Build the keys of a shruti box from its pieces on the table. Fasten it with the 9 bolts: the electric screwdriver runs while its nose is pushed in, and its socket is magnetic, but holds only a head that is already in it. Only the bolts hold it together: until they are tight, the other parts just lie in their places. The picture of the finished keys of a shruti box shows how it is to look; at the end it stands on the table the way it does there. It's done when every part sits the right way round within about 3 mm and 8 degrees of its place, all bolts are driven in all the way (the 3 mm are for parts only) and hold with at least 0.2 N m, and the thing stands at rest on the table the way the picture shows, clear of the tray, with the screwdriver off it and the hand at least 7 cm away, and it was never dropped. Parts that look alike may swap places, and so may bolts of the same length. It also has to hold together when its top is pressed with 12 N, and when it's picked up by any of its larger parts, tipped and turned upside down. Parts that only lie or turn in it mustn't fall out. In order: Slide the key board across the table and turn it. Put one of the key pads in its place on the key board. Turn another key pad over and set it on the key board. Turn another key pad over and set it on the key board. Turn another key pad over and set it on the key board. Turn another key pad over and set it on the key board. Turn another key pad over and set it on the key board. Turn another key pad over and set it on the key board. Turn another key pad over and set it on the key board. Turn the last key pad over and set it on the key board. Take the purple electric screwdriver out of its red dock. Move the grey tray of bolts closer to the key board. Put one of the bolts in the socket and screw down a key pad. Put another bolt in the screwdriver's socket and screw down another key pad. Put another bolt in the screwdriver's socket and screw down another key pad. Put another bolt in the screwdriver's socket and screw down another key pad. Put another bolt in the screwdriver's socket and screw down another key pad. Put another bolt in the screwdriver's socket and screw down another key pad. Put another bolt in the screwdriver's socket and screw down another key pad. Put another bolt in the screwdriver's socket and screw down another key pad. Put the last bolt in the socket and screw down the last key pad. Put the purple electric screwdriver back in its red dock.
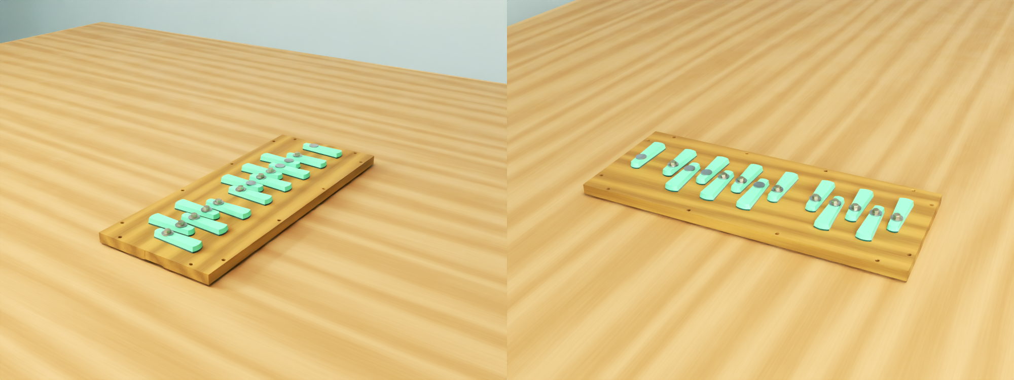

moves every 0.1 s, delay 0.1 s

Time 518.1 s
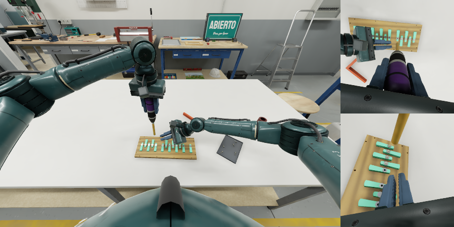C542 R495633343425564513470448580007e596572297 L485582338500600502402500518033e418544306 E500542

R532502499527473486500
R531502497526472487500
R531500497525471487500
R531499498524471487500e515489494
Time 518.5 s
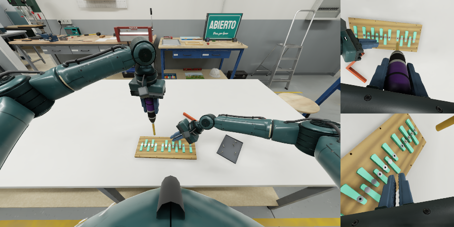C542 R511633342435575511429435527007e603568294 L485582338500600502402500518033e418544306 E500542

R530500498524470488500
R530501498523469488500
R531501498521468487500
R531501498520468487500e510490494
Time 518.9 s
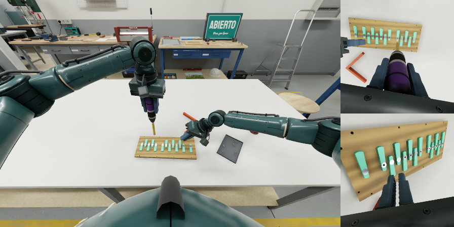C542 R523633341444582510419447476007e609564291 L485582338500600502402500518033e418544306 E500542

R531501497519467488500
R532501497519466488500
R533501497518465489500
R532501498516464489500e509491494
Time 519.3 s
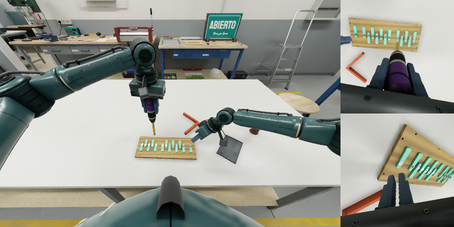C542 R537634340454589508438475426007e614561287 L485582338500600502402500518033e418544306 E500542

R531501498515464488500
R532500498514464488500
R532500498513463489500
R532500498512463490500
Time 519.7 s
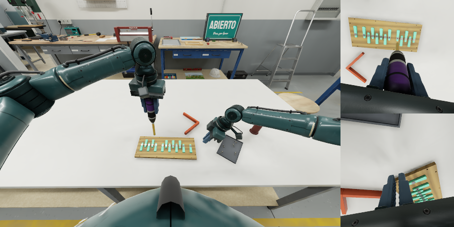C542 R553634339468595505493503400007e618558284 L485582338500600502402500518033e418544306 E500542

R531500498510463490500
R531500498509462490500e505492495
R531501499508461490500
R532501499507461490500
